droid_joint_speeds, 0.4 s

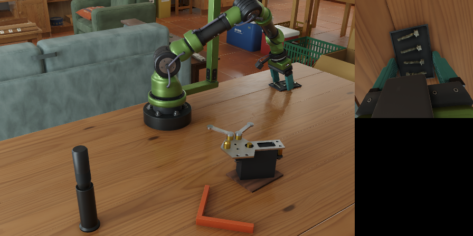R joints -62 54 41 86 -68 45 31, 12 565 17, 2 34 -94, 99 -10 -2, 78. Camera 1062 -653 647, -74 49 -46, 55 84 0

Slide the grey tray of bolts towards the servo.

[0.08, -0.09, -0.13, 0.07, 0.03, -0.03, 0.32, 0.28]
